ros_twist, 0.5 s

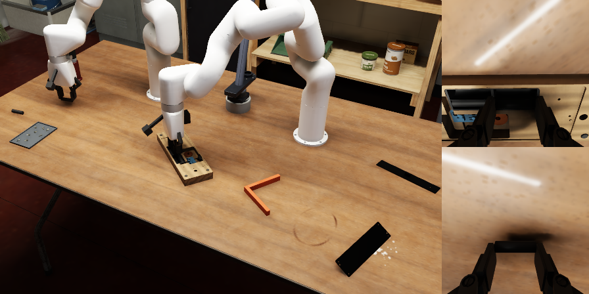R 308 -617 52, 0 0 -100, 24 -97 0, 48. L 392 -45 49, 0 0 -100, -61 -79 0, 49. Camera 1548 773 1049, -71 -39 -58, -48 88 0

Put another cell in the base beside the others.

right_twist: {linear: {x: 0.024, y: 0.138, z: 0.060}, angular: {x: 0.02, y: 0.00, z: -0.16}}
right_gripper: {position: 0.042}
left_twist: {linear: {x: 0.000, y: 0.000, z: 0.000}, angular: {x: 0.00, y: 0.00, z: 0.00}}
left_gripper: {position: 0.058}
